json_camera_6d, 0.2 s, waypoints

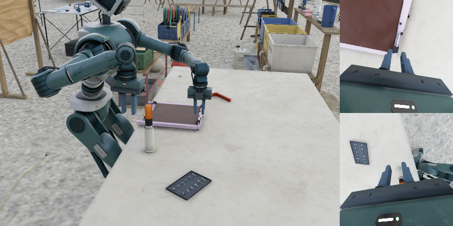R -146 -10 1213, -1 91 41, -94 -15 31, 29. L 140 -7 1626, 0 91 41, 98 7 -16, 24. Base. Camera 738, 1 -91 -41
{"right": {"position": [-0.146, -0.010, 1.213], "rotation": [-0.343, 0.383, -0.858, -0.939, -0.145, 0.311], "gripper": 0.029}, "left": {"position": [0.140, -0.007, 1.626], "rotation": [0.178, -0.403, 0.898, 0.984, 0.074, -0.162], "gripper": 0.024}, "base": [0.000, 0.000, 0.000]}

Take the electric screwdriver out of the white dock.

{"right": {"position": [-0.146, -0.009, 1.212], "rotation": [-0.343, 0.383, -0.858, -0.939, -0.145, 0.311], "gripper": 0.029}, "left": {"position": [0.139, -0.007, 1.625], "rotation": [0.182, -0.401, 0.898, 0.983, 0.079, -0.164], "gripper": 0.024}, "base": [0.000, -0.011, 0.000]}
